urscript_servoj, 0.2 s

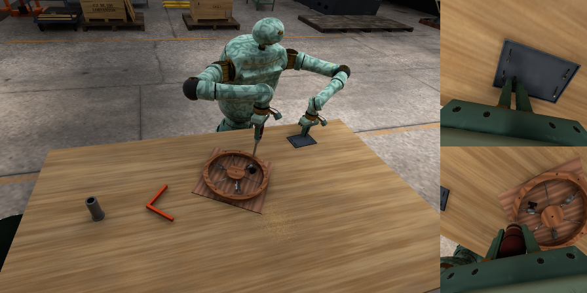R joints 120 56 -97 116 -115 105 -4, 490 -243 945, 9 5 -99, 50 -87 0, 35. L joints 104 39 -109 116 -124 86 48, 452 157 777, 0 0 -100, -8 -100 0, 10. Torso joints 209. Base. Camera 1128 -873 1631, -62 41 -66, 50 86 6
servoj([2.0973, 0.9824, -1.6960, 2.0188, -2.0112, 1.8280, -0.0727]) # right
rq_move(175) # right
servoj([1.8129, 0.6863, -1.9042, 2.0191, -2.1625, 1.5066, 0.8394]) # left
rq_move(232) # left
set_torso([0.209])
set_base([0.000, 0.000, 0.0000])

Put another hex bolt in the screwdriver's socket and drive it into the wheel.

servoj([2.0872, 0.9742, -1.6991, 2.0096, -2.0138, 1.8220, -0.0670]) # right
rq_move(198) # right
servoj([1.8067, 0.6842, -1.9057, 2.0130, -2.1654, 1.5018, 0.8395]) # left
set_base([0.000, 0.000, 0.0001])
